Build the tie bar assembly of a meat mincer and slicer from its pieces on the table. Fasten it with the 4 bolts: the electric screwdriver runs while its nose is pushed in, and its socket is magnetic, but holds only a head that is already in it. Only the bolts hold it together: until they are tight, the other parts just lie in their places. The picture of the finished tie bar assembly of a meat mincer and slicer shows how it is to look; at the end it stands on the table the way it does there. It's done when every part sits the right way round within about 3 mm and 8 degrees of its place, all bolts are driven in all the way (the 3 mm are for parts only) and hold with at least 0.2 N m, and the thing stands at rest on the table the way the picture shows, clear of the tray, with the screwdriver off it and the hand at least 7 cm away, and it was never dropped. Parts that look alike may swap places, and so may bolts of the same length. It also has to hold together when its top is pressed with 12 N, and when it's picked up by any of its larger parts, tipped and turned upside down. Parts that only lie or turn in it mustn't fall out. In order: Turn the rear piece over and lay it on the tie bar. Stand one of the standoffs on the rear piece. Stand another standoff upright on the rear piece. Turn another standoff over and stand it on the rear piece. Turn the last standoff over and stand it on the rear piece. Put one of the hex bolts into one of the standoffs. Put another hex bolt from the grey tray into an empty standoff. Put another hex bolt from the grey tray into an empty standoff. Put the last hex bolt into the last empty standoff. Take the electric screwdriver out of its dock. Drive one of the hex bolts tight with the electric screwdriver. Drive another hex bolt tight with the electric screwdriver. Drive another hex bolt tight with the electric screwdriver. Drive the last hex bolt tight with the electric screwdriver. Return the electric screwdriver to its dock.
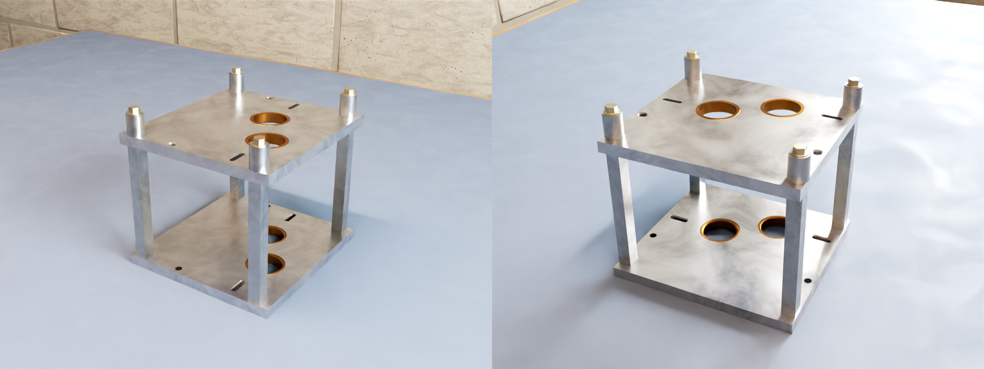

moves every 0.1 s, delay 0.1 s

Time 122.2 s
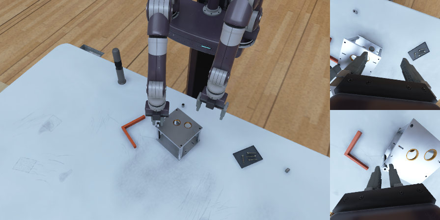C554 R490739404500600501600500494025e493634454 L546728408499600500591501458094e559608437

R499478500
R500480501
R500483501
R500489502
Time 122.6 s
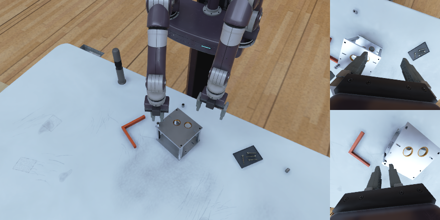C554 R490731403500600500600500494025e493628456 L546728408499600500591501458094e559608437

R500494502
hold
hold
hold
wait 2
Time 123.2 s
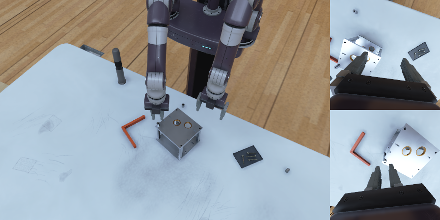C554 R490730403500600501600500494025e493627457 L546728408499600500591501458094e559608437

hold
B500501500
B498507500
B495517500
R502499500 B492527500
B489536500
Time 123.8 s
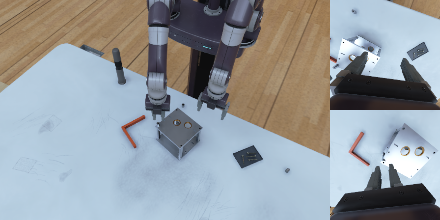C554 R492730403501600501600499494025e497627456 L548728408500600500591500458094e563608437

B487544500
B485552500
B483558500
B482562501
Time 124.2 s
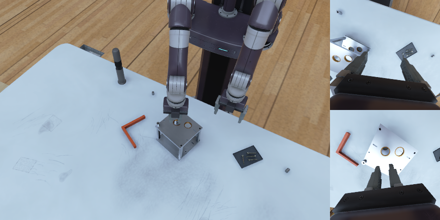C554 R515730398501600501600499494025e522627450 L570728403500600500591500458094e588608431

B481564501
B480566500
B481565500
B482564500
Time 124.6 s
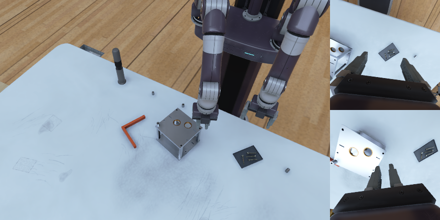C554 R540730392500600501600500494025e543627445 L595728397499600500591501458094e609608426

B482559500
B483555500
B486549501
B488542501
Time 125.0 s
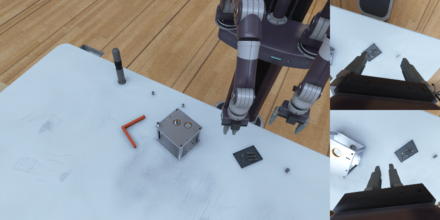C554 R569730385500600501600500494025e574627438 L625728390499600500591501458094e641608419

B490533500
B493524500
B496514500
hold
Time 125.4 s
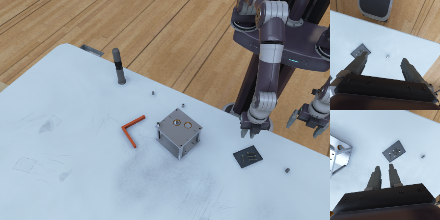C554 R582730382500600501600500494025e584627435 L637728387499600500591501458094e651608416

hold
R499499502
hold
hold
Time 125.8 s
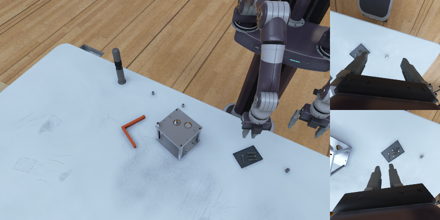C554 R582730382501600501600500494025e586627435 L638728387500600500591500458094e652608416

hold
hold
hold
hold
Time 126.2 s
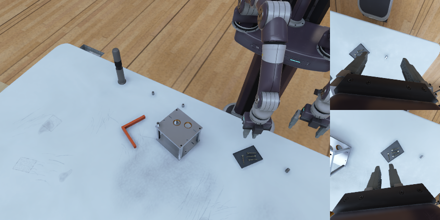C554 R583730382500600501600500494025e586627435 L638728387499600500591501458094e652608416

hold
hold
hold
hold
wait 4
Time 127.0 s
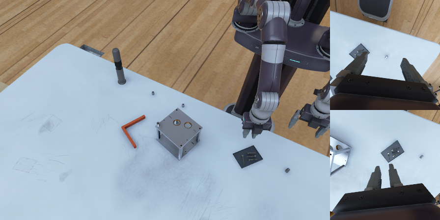C554 R583730382500600501600500494025e586627435 L638728387499600500591501458094e652608416

L500499501500501500500
L501498500500503500500
L504500498500505500500
L507507496500508500500
L510516493500510500483
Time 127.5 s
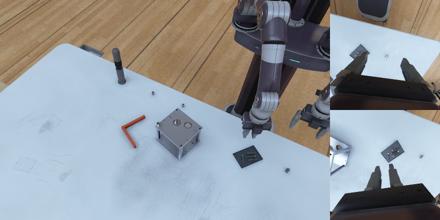C554 R583730382500600501600500494025e586627435 L639728386499600501588501453094e653608416

L513526490499512500500
L514534488499513500477
L515541489499512499500
L515544489499512499485
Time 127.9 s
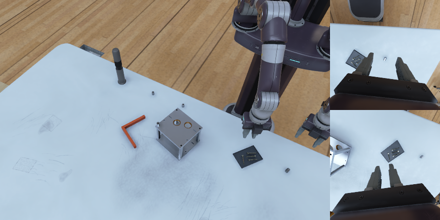C554 R583730382500600501600500494025e586627435 L646744381500600501577501436064e654621405

L514544489499513500500
L512541490499513500495
L509536494499512500500
L506529496499510500500
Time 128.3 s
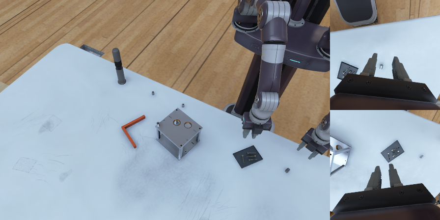C554 R583730382500600501600500494025e586627435 L650760376500600501565501424044e656634398

L503520499499507500500
L501512500499505500500
hold
L500500501
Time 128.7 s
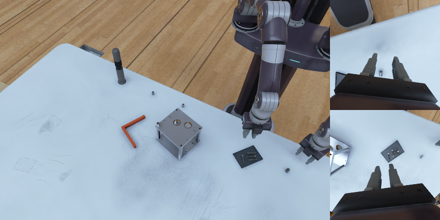C554 R583730382500600501600500494025e586627435 L652768375500600501557501418044e657643395

hold
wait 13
L499499501
L495499498
L489499495500499500503
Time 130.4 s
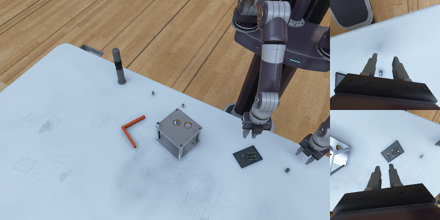C554 R583730382500600501600500494025e586627435 L651768375500600500557501418044e656644395

L482498490500498500500
L476499485500497500492
L472500482500496500500
L470502481499496500491
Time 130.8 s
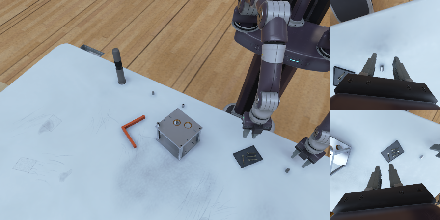C554 R583730382500600501600500494025e586627435 L645768371500600501560501420039e652645394

L473507482499496500500
L479511486500496500500
L487513491500496501500
L493513496499497501500
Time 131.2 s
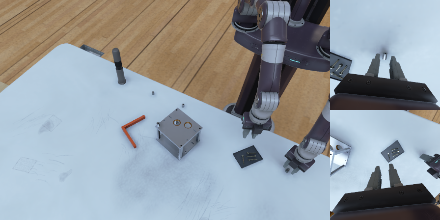C554 R583730382500600501600500494025e586627435 L633772362500600501565501424030e645654393

L497511499
L499506501
L500502501
hold
